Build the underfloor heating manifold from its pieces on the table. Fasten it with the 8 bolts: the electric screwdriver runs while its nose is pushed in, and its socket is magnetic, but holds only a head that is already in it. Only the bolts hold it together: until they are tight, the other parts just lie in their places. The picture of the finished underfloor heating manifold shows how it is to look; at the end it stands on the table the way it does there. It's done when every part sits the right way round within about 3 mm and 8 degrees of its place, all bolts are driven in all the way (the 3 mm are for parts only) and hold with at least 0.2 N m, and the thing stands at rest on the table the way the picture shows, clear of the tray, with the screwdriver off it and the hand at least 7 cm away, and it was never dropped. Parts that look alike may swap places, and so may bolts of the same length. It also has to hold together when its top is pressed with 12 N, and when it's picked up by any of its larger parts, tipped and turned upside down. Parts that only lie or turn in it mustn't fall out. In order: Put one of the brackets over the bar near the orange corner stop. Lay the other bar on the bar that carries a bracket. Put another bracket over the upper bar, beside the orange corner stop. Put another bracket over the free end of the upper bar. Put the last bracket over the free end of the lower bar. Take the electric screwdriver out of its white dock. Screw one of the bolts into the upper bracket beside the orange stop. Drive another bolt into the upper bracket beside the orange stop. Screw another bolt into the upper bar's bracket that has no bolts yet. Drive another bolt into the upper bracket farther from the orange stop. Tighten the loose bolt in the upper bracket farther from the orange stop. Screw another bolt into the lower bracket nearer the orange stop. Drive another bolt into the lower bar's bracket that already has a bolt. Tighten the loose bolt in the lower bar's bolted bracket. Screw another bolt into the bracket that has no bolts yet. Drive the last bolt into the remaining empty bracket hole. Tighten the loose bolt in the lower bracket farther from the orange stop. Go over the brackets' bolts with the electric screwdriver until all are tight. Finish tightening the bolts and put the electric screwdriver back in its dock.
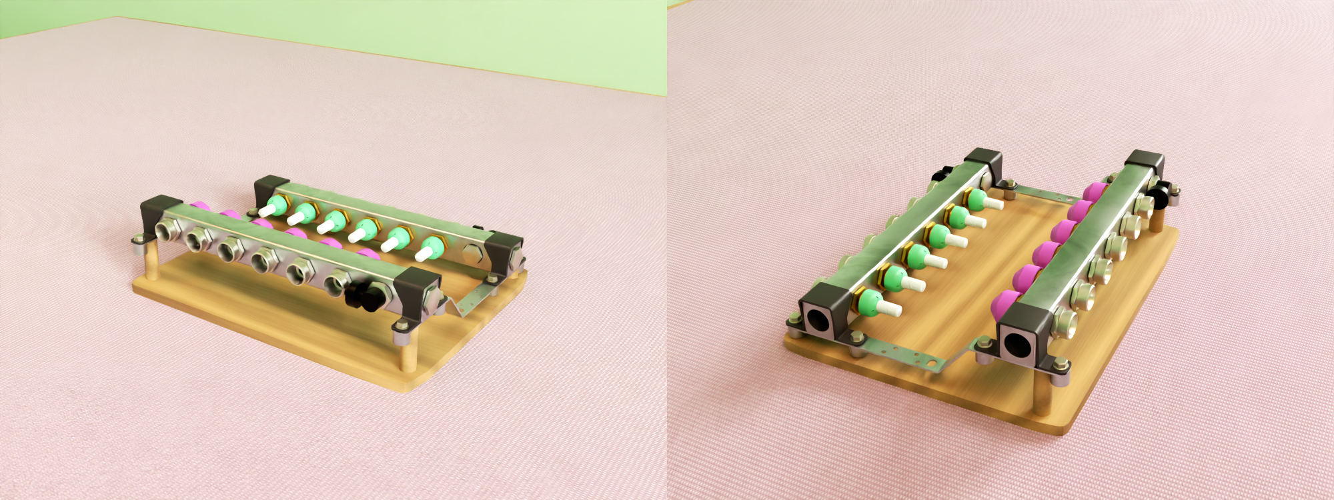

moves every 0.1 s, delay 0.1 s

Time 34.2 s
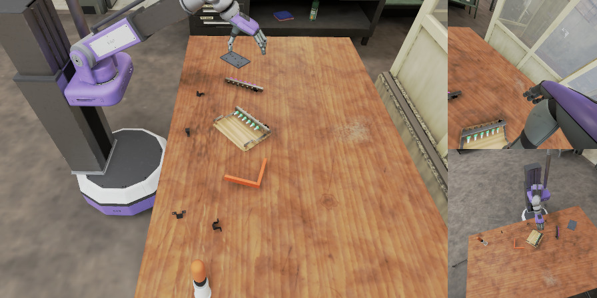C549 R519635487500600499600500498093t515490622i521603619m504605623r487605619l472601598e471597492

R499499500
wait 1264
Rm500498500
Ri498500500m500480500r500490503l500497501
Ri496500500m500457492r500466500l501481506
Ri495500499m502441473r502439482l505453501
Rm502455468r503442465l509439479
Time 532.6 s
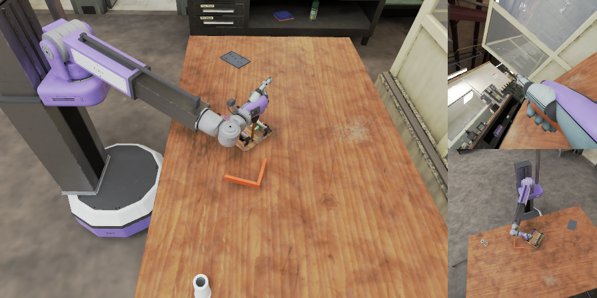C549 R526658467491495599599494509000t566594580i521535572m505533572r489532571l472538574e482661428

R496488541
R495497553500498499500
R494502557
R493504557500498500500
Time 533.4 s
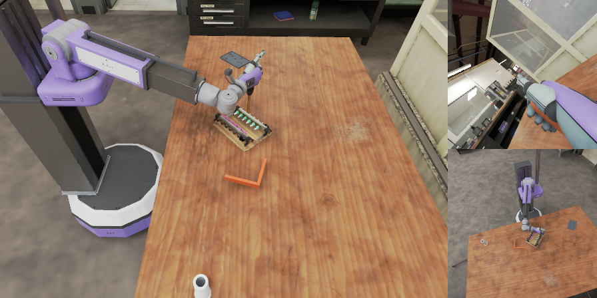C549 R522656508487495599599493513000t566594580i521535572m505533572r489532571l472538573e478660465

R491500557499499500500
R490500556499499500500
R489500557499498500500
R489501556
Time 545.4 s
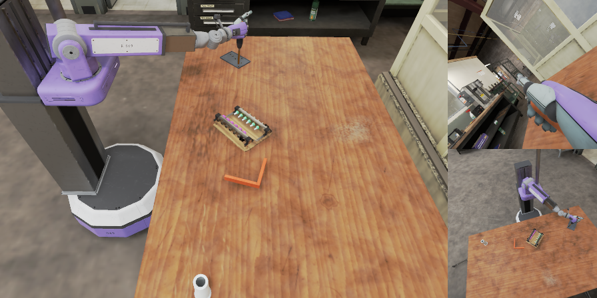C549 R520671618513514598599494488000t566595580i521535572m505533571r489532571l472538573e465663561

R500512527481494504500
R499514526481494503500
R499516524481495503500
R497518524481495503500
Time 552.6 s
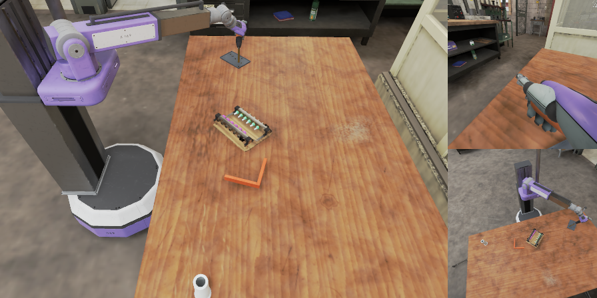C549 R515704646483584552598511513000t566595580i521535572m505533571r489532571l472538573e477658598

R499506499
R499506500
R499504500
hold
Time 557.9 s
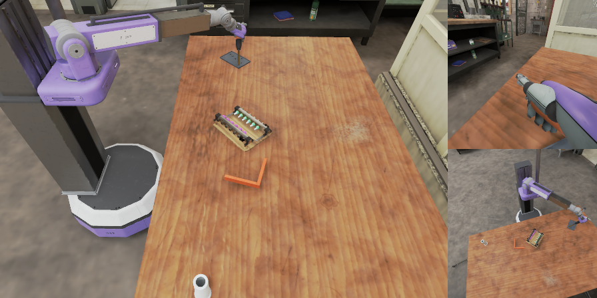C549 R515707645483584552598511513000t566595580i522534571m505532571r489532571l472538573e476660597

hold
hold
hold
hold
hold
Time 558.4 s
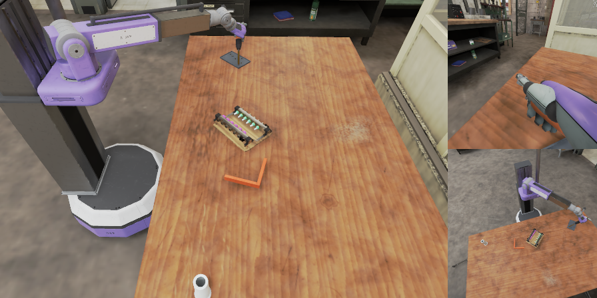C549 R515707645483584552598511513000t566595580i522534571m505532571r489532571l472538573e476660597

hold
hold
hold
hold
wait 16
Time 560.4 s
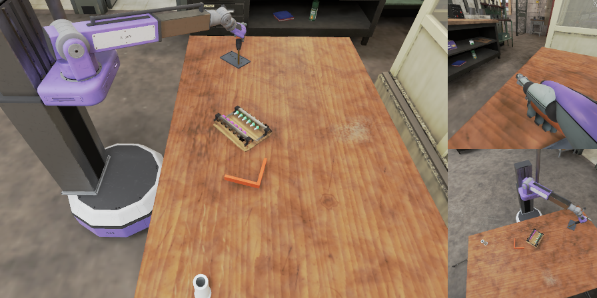C549 R515707645483584552598511513000t566595580i522534571m505532571r489532571l472538573e476660597

hold
hold
hold
hold
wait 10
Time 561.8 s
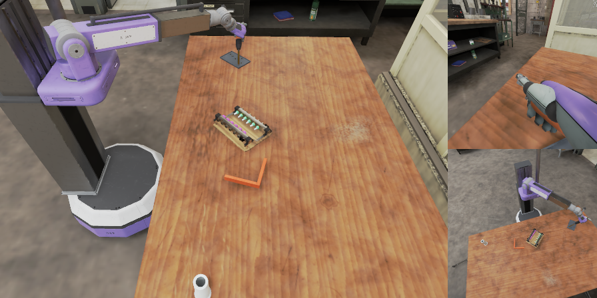C549 R515707645483584552598511513000t566595580i522534571m505532571r489532571l472538573e476660597

hold
hold
hold
hold
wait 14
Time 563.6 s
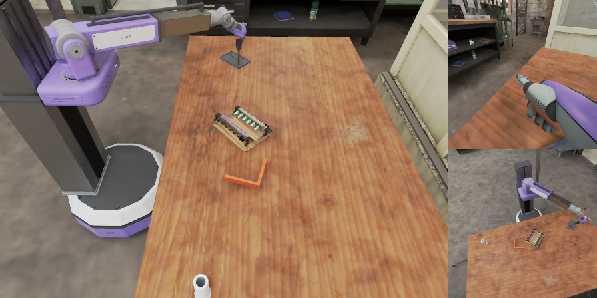C549 R515707645483584552598511513000t566595580i522534571m505532571r489532571l472538573e476660597

hold
hold
hold
hold
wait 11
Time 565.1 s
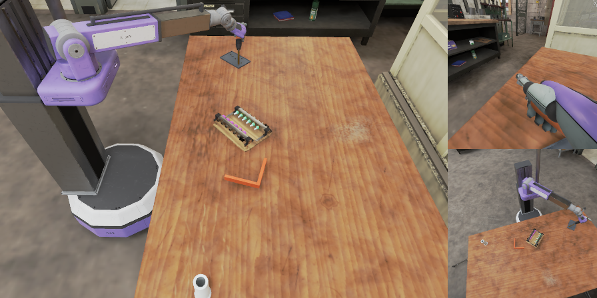C549 R515707645483584552598511513000t566595580i522534571m505532571r489532571l472538573e476660597

hold
hold
hold
hold
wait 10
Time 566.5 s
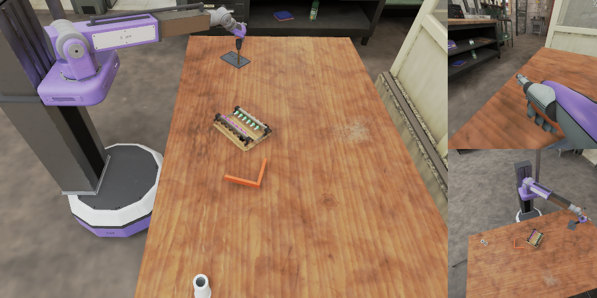C549 R515707645483584552598511513000t566595580i522534571m505532571r489532571l472538573e476660597

hold
hold
hold
hold
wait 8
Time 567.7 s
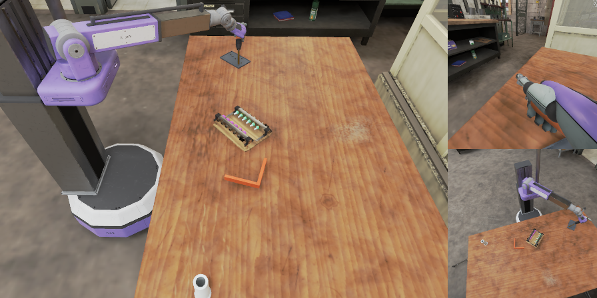C549 R515707645483584552598511513000t566595580i522534571m505532571r489532571l472538573e476660597

hold
hold
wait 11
R500497497
R500495492500500500500
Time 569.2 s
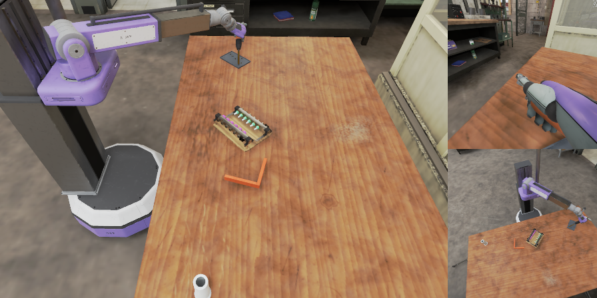C549 R515707645483584552598511513000t566595580i522534571m505532571r489532571l472538573e476660597

R501492484502500500500
R502488474504501499500
R503483463506501499500
R504479453507501499500
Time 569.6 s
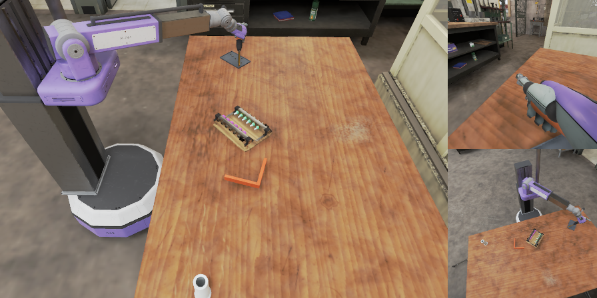C549 R516704638484581556599510513000t566595580i522534571m505532571r489532571l472538573e476658586

R504477448508501499500
R504477446509501499500
R504478446509501499500m500501493
R504478444508501499500
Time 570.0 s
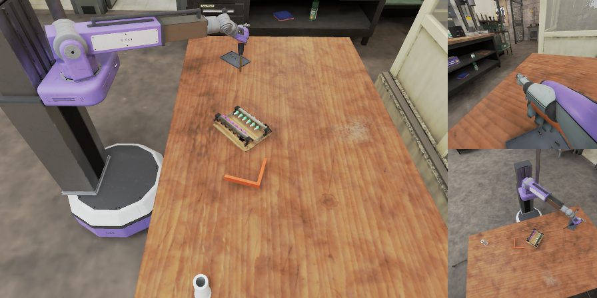C549 R518695617486574566599507513000t566595580i522534571m505532571r489532571l472537573e476655563

R504479444508501499500
R504480445509501499500
R504481446509501499500
R503480445508501500500
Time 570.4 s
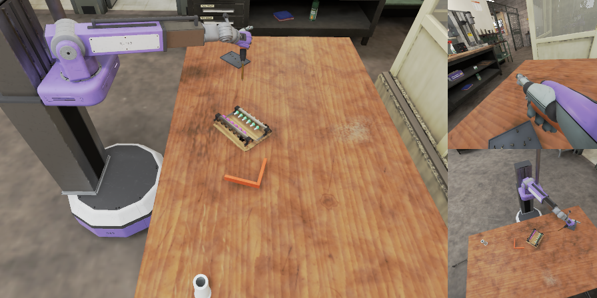C549 R521687595488564576599504512000t566595580i522534571m505532571r489532571l472537573e475653541

R502479445508501499500
R501479446508501499500
R500480446508501499500
R499481444508501499500i500500494
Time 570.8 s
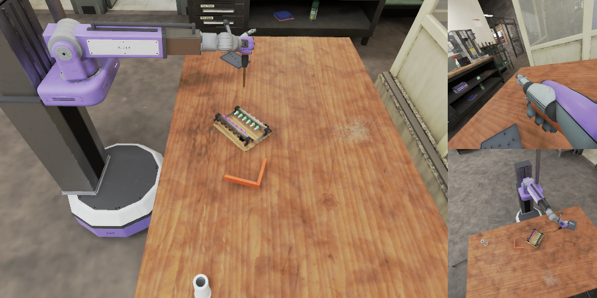C549 R522679573490555583599502511000t566595580i522534571m505532571r489532571l472537573e474651520

R499482444508501499500
R500483444509501500500
R500484444509501500500r500500495
R499484445508501499500
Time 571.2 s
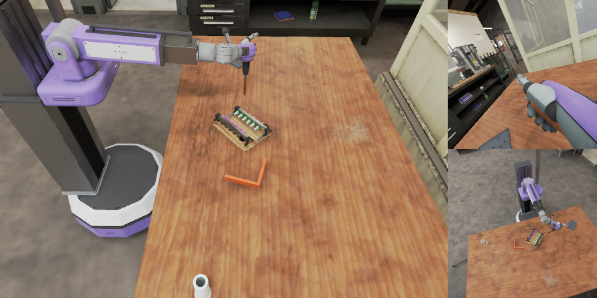C549 R522671548492542590600500508000t566595580i522534571m505532570r489532571l472537573e473651500

R499485445508500499500
R500486443508500499500r500500494
R500487442508501499500
R498487443508501499500
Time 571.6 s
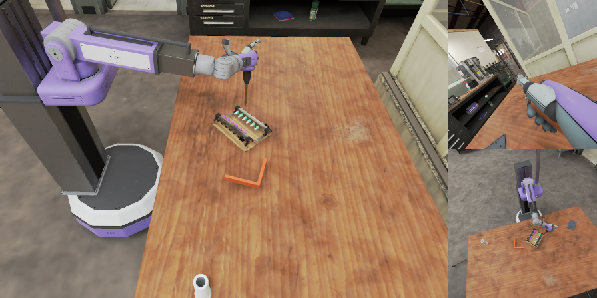C549 R523665528494532594600497507000t566595580i522534570m505532570r489531570l472537573e473651479

R497487444508501500500
R497486445508501500500
R497486445508501499500
R498486445508500499500
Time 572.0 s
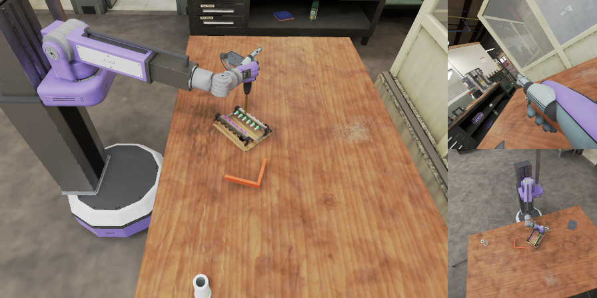C549 R522660505496520598600496505000t566595580i522534570m505532570r489531570l472537573e473652460

R499487444508500499500
R499488444508501499500
R497488445508501499500m500501493
R496489444508501499500i500500494
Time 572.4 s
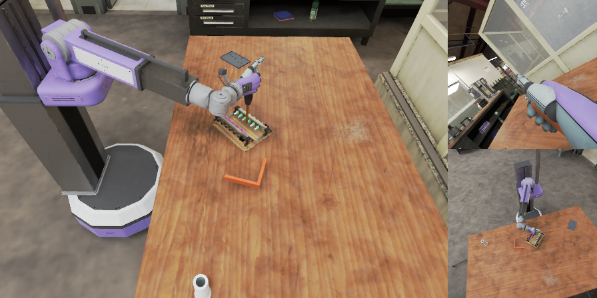C549 R522655482498508600600494503000t566595580i522534570m505532570r489531570l472537573e473653440

R496491446507501499500
R496494454506501499500
R497498468505500500500
R498505485
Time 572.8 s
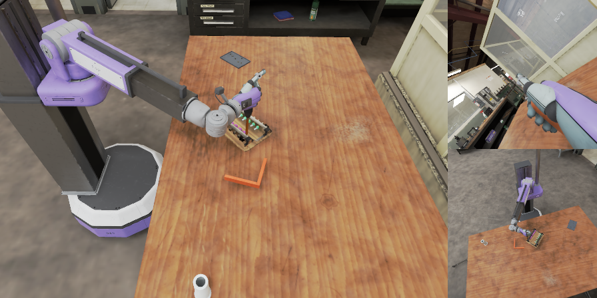C549 R521652462499498600600493501000t566595580i522533570m505532570r489531570l472537572e473656424

R499507497
R499504502
hold
hold
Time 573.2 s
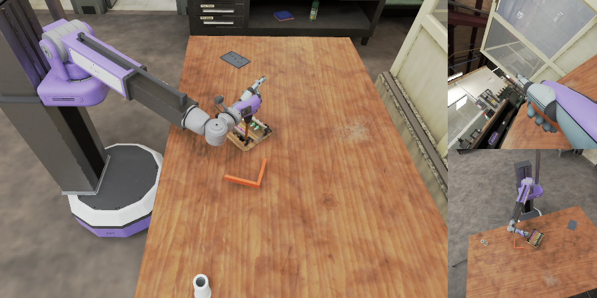C549 R520654460499496600600493501000t566595580i522533570m505532570r489531570l472537572e473658423

hold
hold
hold
hold
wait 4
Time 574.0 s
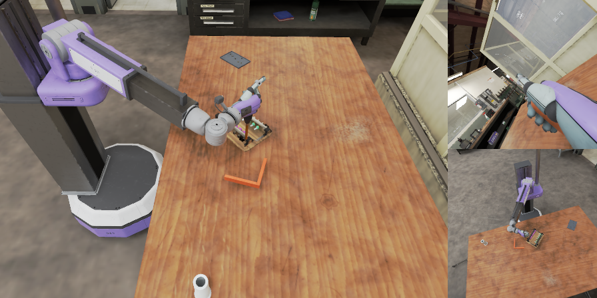C549 R521654460499496600600493501000t566595580i522533570m505532570r489531570l472537572e473658423

hold
hold
hold
hold
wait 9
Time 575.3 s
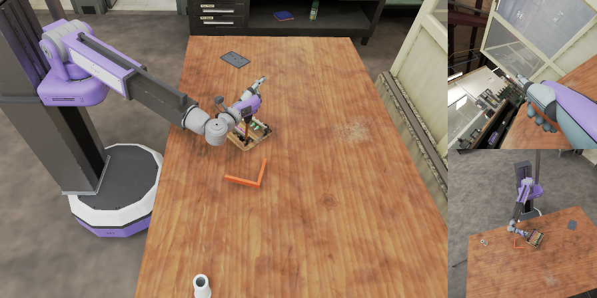C549 R521654460499496600600493501000t566595580i522533570m505532570r489531570l472537572e473658423

hold
hold
hold
hold
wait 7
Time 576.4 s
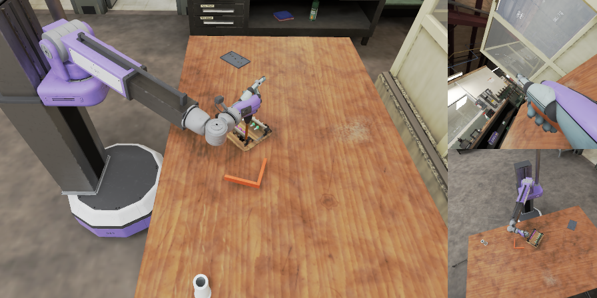C549 R521654460499496600600493501000t566595580i522533570m505532570r489531570l472537572e473658423

hold
hold
hold
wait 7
R499499500
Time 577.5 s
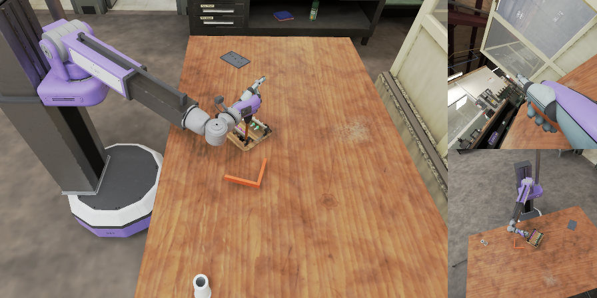C549 R521654460499496600600493501000t566595580i522533570m505532570r489531570l472537572e473658423

R499501501
R499504502
R499508502
R499510502
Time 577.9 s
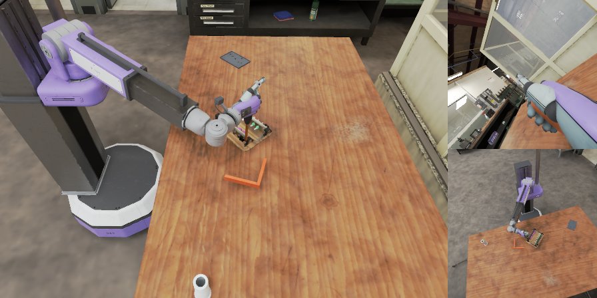C549 R521656460499496600600493501000t566595580i522533570m505532570r489531570l472537572e473660424

R499510501
R499508501
R498505500
hold
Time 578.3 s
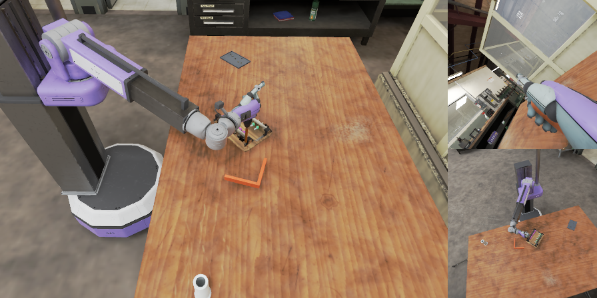C549 R520660460499496600600493501000t566595580i522533570m505532570r489531570l472537572e473663424

hold
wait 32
R499499500
R499500500
R499501500
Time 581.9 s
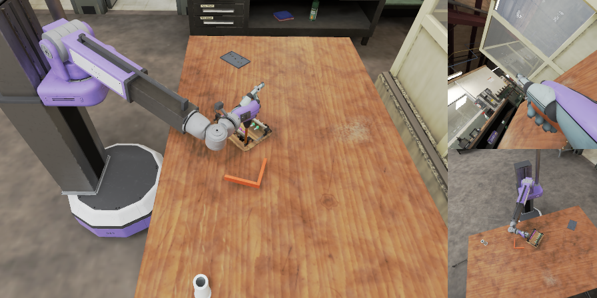C549 R520661460499496600600493501000t566595580i522533570m505532570r489531570l472537572e473664424

hold
R500500500
hold
R499500500
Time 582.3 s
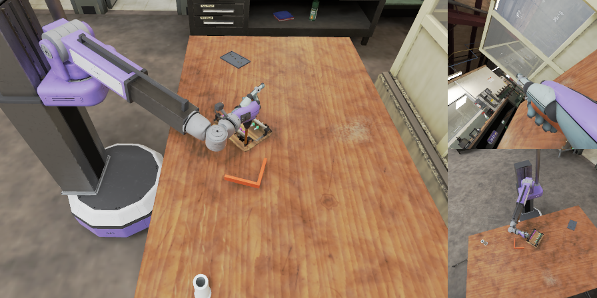C549 R521661460499496600600493501000t566595580i522533570m505532570r489531570l472537572e473664424

R498500500
R498501500
R499501501
hold
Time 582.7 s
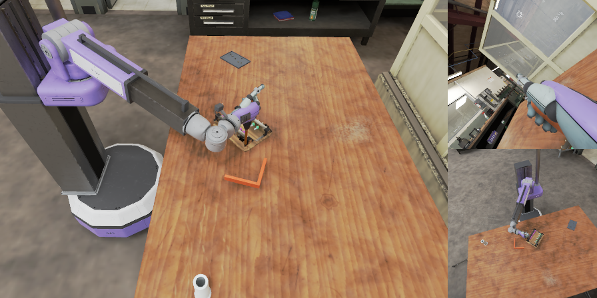C549 R520662460499496600600493501000t566595580i522533570m505532570r489531570l472537572e473665424

hold
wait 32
R499499500
R499500500501500500500
R499501500
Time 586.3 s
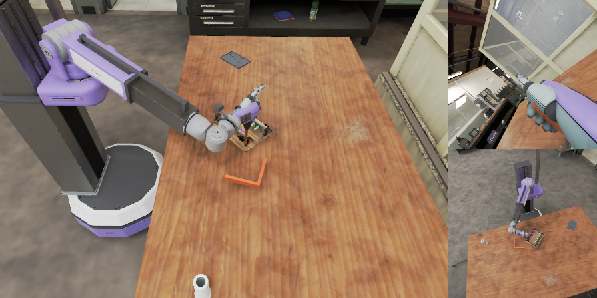C549 R520662460499497600600493501000t566595580i522533570m505532570r489531570l472537572e473665424

R500503500501500500500
R500503500502500500500
R499503500
hold
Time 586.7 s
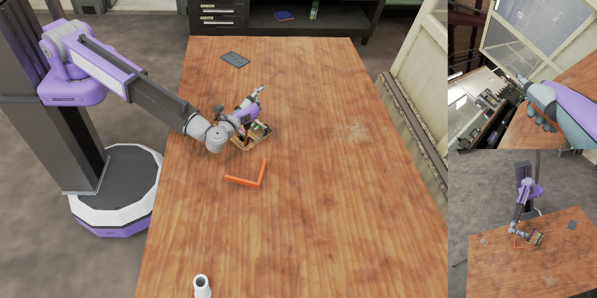C549 R520663460499496600600493501000t566595580i522533570m505532570r489531570l472537572e473666423

hold
hold
hold
hold
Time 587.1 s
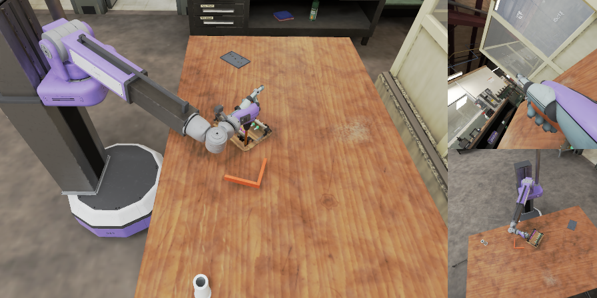C549 R520663460499496600600493501000t566595580i522533570m505532570r489531570l472537572e473666424

R500502500
hold
hold
R500502501
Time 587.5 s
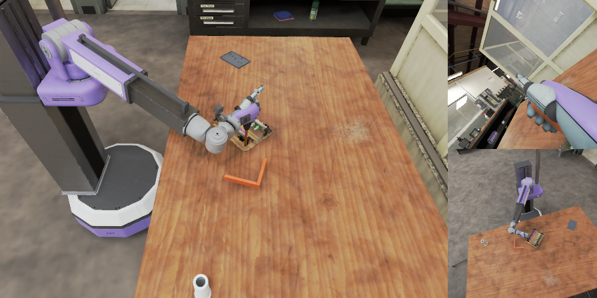C549 R520663460499496600600493501000t566595580i522533570m505532570r489531570l472537572e473666423

R499502501
hold
R499502500
hold
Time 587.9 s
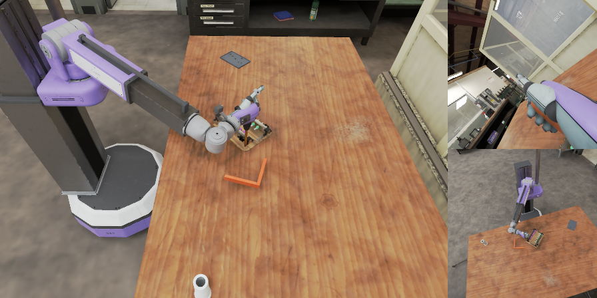C549 R520663460499496600600493501000t566595580i522533570m505532570r489531570l472537572e473666424

R500502500
R500502501
R500502501
hold
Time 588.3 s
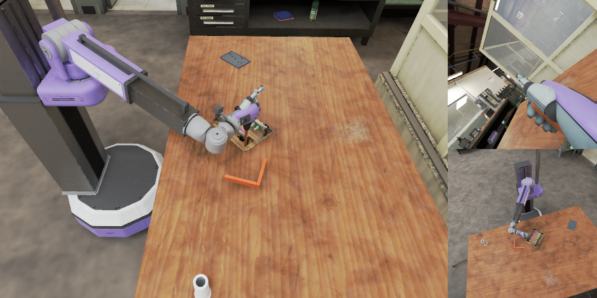C549 R520663460499496600600493501000t566595580i522533570m505532570r489531570l472537572e473666424

R500502500
hold
R499502500
hold
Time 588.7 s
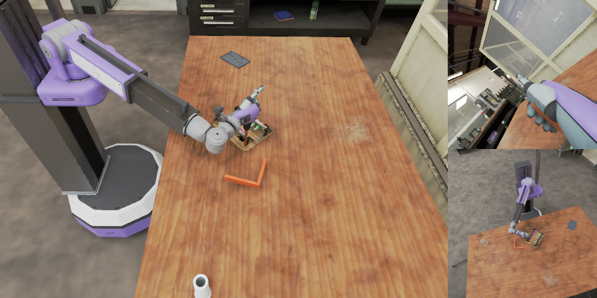C549 R520663460499496600600493501000t566595580i522533570m505532570r489531570l472537572e473667423

hold
R500502500
hold
Ri500500494m500501493
